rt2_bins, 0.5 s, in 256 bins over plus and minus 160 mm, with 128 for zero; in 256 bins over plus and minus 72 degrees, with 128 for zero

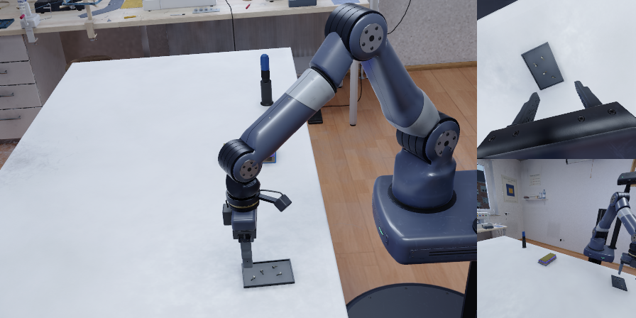R 493 229 97, 0 -1 -100, 4 100 -1, 72. Base. Camera 447 1205 900, 4 -86 -51, -100 -1 -8

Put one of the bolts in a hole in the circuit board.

0 122 123 120 126 129 85 220 128 128 128
